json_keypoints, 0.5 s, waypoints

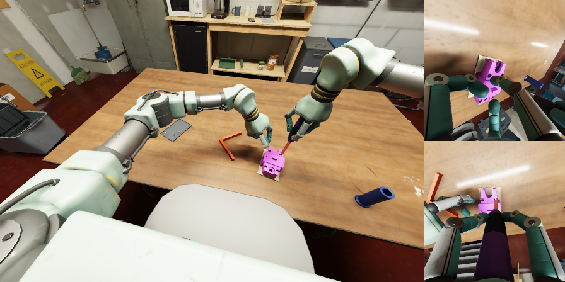R 499 -202 187, 1 2 -100, -70 -72 -2, 26, tips 0 -20 146, 19 11 146, -18 11 146. L 527 -134 92, 0 -60 -80, 64 -62 46, 10, tips 0 0 147, 16 -9 108, -16 -10 108. Base. Camera 102 15 564, 61 14 -78, 22 -98 0
{"right": {"points": [498.6, -205.2, 307.4, 515.4, -185.8, 188.0, 483.3, -218.6, 187.0], "thumb": [0.0, -20.0, 145.7], "index": [19.1, 11.3, 146.0], "middle": [-17.7, 10.8, 146.0]}, "left": {"points": [527.0, -61.5, 187.8, 536.2, -142.8, 98.7, 517.4, -124.6, 85.1], "thumb": [0.0, -0.5, 146.6], "index": [16.3, -9.3, 108.5], "middle": [-16.4, -9.7, 108.2]}, "base": [0.0, 0.0, 0.000]}

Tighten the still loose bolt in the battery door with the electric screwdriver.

{"right": {"points": [498.7, -204.8, 298.7, 510.3, -190.7, 179.1, 488.6, -213.0, 178.4], "thumb": [2.0, 3.9, 132.7], "index": [-16.9, -8.7, 118.0], "middle": [14.3, -3.3, 124.0]}, "left": {"points": [526.6, -61.6, 187.7, 535.9, -143.1, 98.8, 517.0, -124.7, 84.9], "thumb": [0.0, 0.3, 146.1], "index": [16.7, -9.4, 109.0], "middle": [-16.5, -9.8, 108.1]}, "base": [0.0, -0.1, 0.000]}
